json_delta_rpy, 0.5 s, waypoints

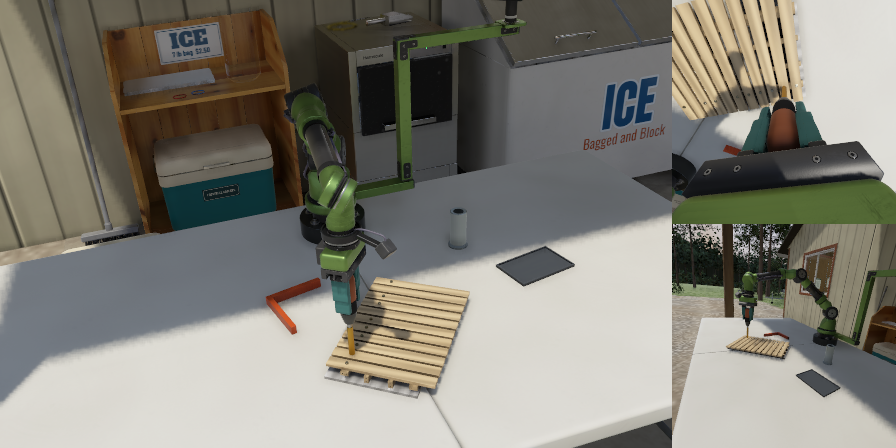R 525 -109 914, 1 0 -100, 79 -61 0, 33. Camera 1477 -346 1622, -85 20 -49, 27 96 -8

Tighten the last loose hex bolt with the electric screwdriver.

{"arm": {"position": {"x": 0.0, "y": -0.1, "z": -6.3}, "rotation": {"roll": -0.4, "pitch": 0.4, "yaw": 0.4}, "grip": 0.00}}
